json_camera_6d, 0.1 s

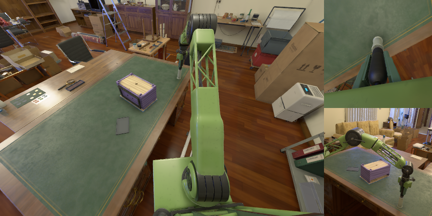R 196 -438 1138, 0 64 77, 71 -54 45, 30. Base. Head -5 50. Camera 737, 0 -64 -77
{"arm": {"position": [0.196, -0.438, 1.138], "rotation": [-0.706, -0.545, 0.452, 0.708, -0.541, 0.454], "gripper": 0.030}, "base": [0.000, 0.000, 0.000], "head": [-0.088, 0.874]}

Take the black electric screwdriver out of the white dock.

{"arm": {"position": [0.196, -0.451, 1.122], "rotation": [-0.706, -0.546, 0.451, 0.708, -0.543, 0.451], "gripper": 0.020}, "base": [0.000, 0.000, 0.000], "head": [-0.089, 0.874]}
